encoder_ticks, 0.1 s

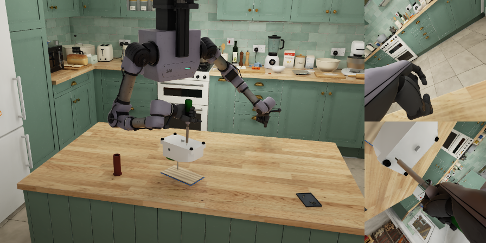R joints -17 14 125 -98 80 11, 321 -51 358, 70 70 -14, -70 63 -33, 0, tips 33 78 94, 26 110 122, 5 36 68, -11 31 66, -25 27 67. L joints -31 54 68 35 -72 137, 85 750 74, 0 0 -100, 80 -60 0, 11, tips 16 -28 108, 22 -64 110, 5 -44 74, -11 -40 66, -27 -38 59. Torso joints 581. Base. Camera 1509 -1100 901, -74 58 -33, 62 79 1
1860,2210,3466,937,2959,2170,0,33,78,94,26,110,122,5,36,68,-11,31,66,-25,27,67,1697,2667,2827,2447,1227,3601,11,16,-28,108,22,-64,110,5,-44,74,-11,-40,66,-27,-38,59,581,0,0,2048

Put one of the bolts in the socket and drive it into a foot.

1870,2204,3460,930,2967,2177,0,33,78,94,26,110,121,5,43,58,-12,40,49,-27,38,46,1698,2667,2827,2447,1227,3600,11,16,-27,108,23,-64,109,5,-44,74,-11,-40,66,-27,-38,60,581,0,0,2048
